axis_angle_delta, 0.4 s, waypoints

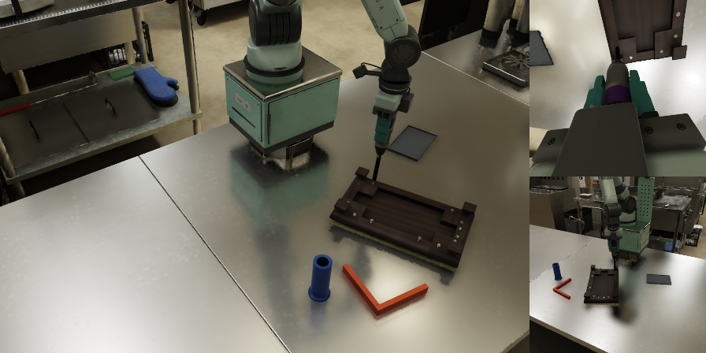R 334 58 200, -2 1 -100, 45 -89 -2, 33. Camera 972 -709 882, -63 42 -65, 56 83 0

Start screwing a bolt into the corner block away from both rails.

position: -0.2 0.1 -0.3; gripper: 0.0
